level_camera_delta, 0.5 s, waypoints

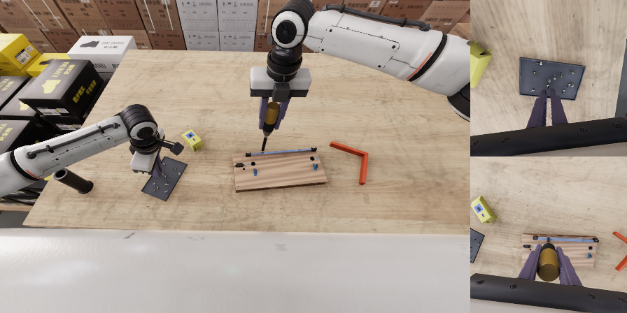R 99 412 361, 0 100 0, 100 0 -1, 34. L -266 564 283, -21 98 2, -8 0 -100, 10. Base. Camera 594, 0 86 52, 100 0 0

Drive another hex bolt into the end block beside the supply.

R501506497500500500489 L500509500500500500501 B500500500
